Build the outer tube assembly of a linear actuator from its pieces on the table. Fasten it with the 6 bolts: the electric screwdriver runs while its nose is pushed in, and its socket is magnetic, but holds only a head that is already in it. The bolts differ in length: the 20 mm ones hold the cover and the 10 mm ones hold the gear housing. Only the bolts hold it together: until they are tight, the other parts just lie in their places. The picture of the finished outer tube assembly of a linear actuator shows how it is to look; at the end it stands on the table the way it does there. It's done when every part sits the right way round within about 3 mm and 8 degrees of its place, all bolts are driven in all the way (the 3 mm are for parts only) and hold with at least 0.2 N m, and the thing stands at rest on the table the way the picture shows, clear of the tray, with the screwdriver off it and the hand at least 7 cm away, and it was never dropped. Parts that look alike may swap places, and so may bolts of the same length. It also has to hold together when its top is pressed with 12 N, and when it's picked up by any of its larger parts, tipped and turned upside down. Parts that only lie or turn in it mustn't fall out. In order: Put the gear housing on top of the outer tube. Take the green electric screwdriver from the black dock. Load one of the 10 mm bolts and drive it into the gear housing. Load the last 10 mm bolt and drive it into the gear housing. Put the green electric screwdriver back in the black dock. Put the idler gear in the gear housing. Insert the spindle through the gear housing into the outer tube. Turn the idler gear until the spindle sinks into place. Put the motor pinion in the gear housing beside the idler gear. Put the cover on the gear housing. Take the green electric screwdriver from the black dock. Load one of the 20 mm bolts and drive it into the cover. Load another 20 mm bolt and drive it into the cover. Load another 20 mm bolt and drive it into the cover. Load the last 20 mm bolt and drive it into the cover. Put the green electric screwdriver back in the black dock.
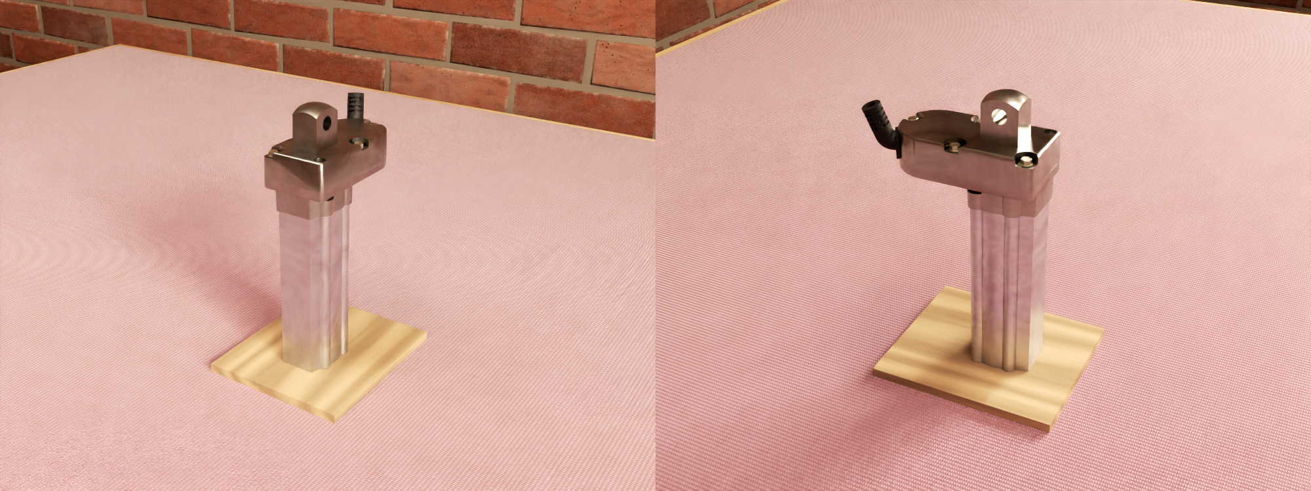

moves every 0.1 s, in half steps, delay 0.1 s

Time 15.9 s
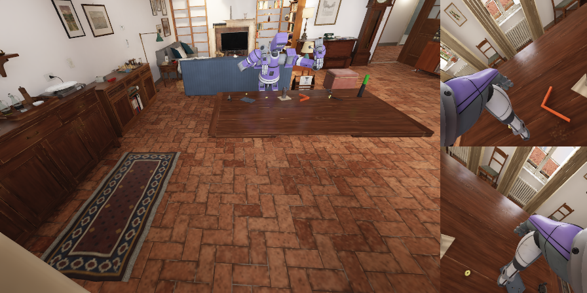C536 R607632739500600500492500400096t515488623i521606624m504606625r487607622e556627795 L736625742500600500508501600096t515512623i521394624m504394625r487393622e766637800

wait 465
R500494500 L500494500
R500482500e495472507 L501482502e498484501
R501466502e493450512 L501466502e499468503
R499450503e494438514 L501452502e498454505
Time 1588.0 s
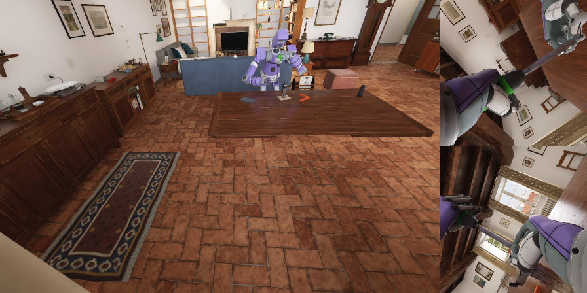C536 R647652756584471455449486415000t517541605i519553607m507545564r490543557e577682857 L639613742466511407593491465000t514461623i518453624m506460576r490462573e727650804

R498498496500474500500e483482488
R498500496500474500500
R498500496503482501500
Re488486493
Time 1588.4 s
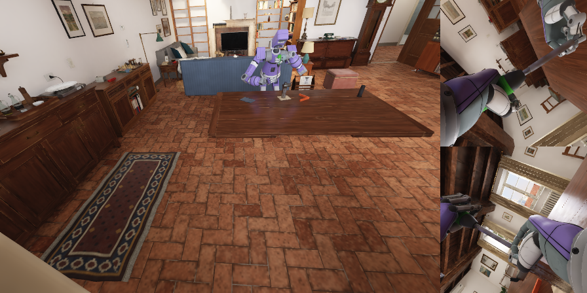C536 R647652756589472465460487409000t518541605i519553607m507545564r490543557e572678854 L639613742466511406593492465000t514461623i518453624m506460576r490462573e727650804

R500502500500498500500
R503506501
R500508500 Lt509474488
R500512500
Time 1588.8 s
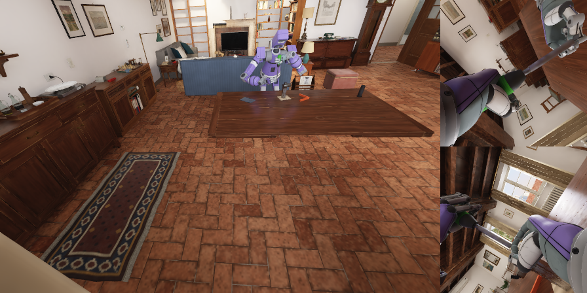C536 R647653755591472469465487407000t518541605i519553607m507545564r490543557e570675853 L639613742466510406594492466000t514461623i518453624m506460576r490462573e727650804

R500516500
R501520502
hold
hold
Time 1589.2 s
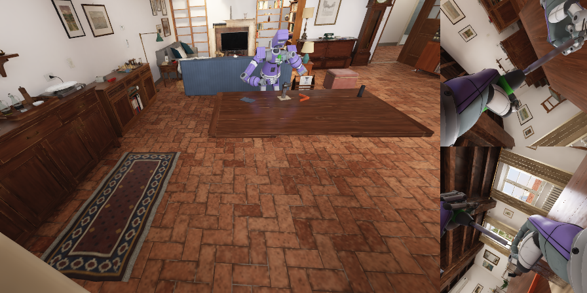C536 R647655755591472469465487407000t518541606i519554608m507545564r490543557e570675853 L639613742466510406594492466000t514461623i518453624m506460576r490462573e727650804

hold
hold
R500500500
hold
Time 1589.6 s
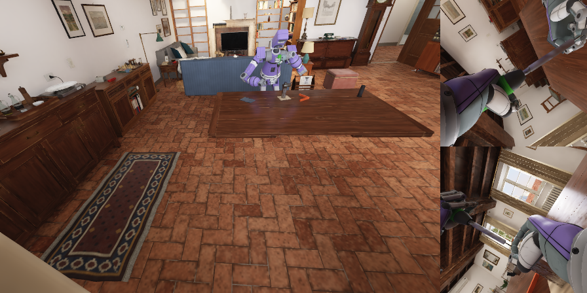C536 R647656756591472469465487407000t517541606i519553607m507545564r490543557e570675853 L639613742466510406594492466000t514461623i518453624m506460576r490462573e727650804

hold
hold
hold
hold
hold
Rt501504498
hold
hold
hold
hold
hold
hold
hold
hold
hold
Ri500497499
hold
hold
hold
hold
Li505525486
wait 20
Rt502505497
hold
Lt508474489
hold
hold
Lt508474488
hold
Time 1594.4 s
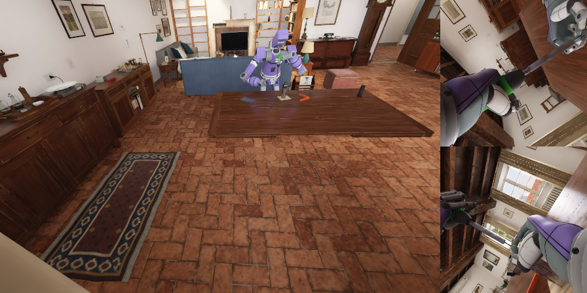C536 R647656756591472469465487407000t518541606i519553607m507545564r490543557e570675853 L639613742466511406594492466000t514461623i517453624m506460576r490462573e727650804

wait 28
Ri500498499
hold
hold
hold
hold
hold
hold
hold
hold
hold
hold
hold
hold
hold
hold
hold
hold
hold
hold
hold
hold
hold
hold
hold
hold
hold
R500500500t501503498
Rt500501500i500499500
Rt500499500i500501500
Rt500498500i500502500
Rt500497500i500503500
Rt500497500i499503500
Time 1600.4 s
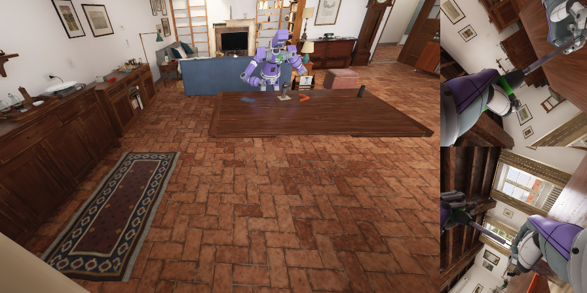C536 R647656756591472469465487407000t518540606i519554607m507545564r490543557e570675853 L639613742466511406594492466000t514461623i517453624m506460576r490462573e727650804

Rt500494500i499506500m500500502r500499502
Ri499506500m500499506r500499505 Lt507474488
Rt500496500m500499507r500499505
Rt500498500m500499507r500499505
